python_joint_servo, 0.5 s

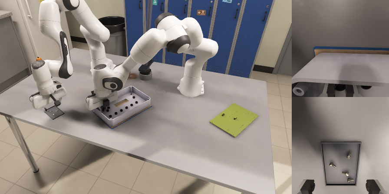R joints -19 27 16 129 -17 25 -58, 593 -369 57, 0 0 -100, 93 -37 0, 80. L joints 7 48 40 111 -52 36 -37, 481 -88 35, 5 -5 -100, -89 45 -7, 15. Camera 1345 541 880, -75 -30 -59, -37 93 -1
right.servo_j([-0.330, 0.478, 0.281, 2.259, -0.301, 0.436, -1.004])
right.gripper.move(0.080)
left.servo_j([0.119, 0.841, 0.695, 1.929, -0.911, 0.632, -0.643])
left.gripper.move(0.015)

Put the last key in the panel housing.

left.servo_j([0.120, 0.843, 0.688, 1.934, -0.917, 0.624, -0.639])
left.gripper.move(0.000)
